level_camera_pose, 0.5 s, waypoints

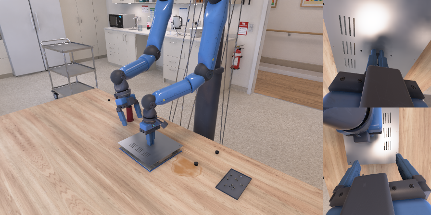R -150 541 970, 28 93 -24, -64 0 -77, 94. L -57 645 919, 0 100 -1, 72 1 69, 7. Base. Camera 694, 0 44 90, 100 0 0
R463635492528593476436500423094 L486661480500600499572501569007 B500500500

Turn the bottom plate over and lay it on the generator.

R463635493 L486662480500600499572501569000
